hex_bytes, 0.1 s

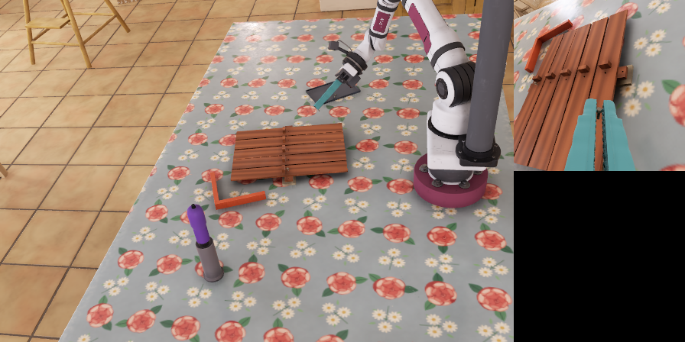R 52 885 1331, -74 52 -43, -8 56 82, 6. Camera 959, -9 64 77, 99 14 0

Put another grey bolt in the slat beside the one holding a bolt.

7DF73A8BA7EB927794FFE
